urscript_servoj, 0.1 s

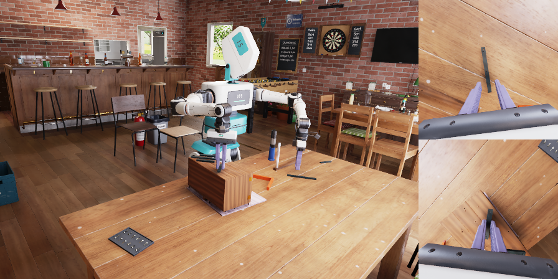R joints 90 62 -83 70 -92 97 60, 510 -488 957, 0 0 -100, -79 -61 0, 13. L joints 90 15 -109 65 -82 73 -96, 557 95 829, 0 0 -100, 56 -83 0, 39. Torso joints 351. Base. Camera 1383 -1339 1457, -71 64 -30, 66 75 4
servoj([1.5755, 1.0895, -1.4408, 1.2160, -1.6078, 1.6985, 1.0427]) # right
rq_move(230) # right
servoj([1.5768, 0.2568, -1.8958, 1.1423, -1.4258, 1.2782, -1.6791]) # left
rq_move(177) # left
set_torso([0.351])
set_base([0.000, 0.000, 0.0000])

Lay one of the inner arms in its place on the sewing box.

servoj([1.5621, 1.0879, -1.4427, 1.2182, -1.6087, 1.6836, 1.0457]) # right
rq_move(243) # right
set_base([0.000, 0.000, -0.0003])
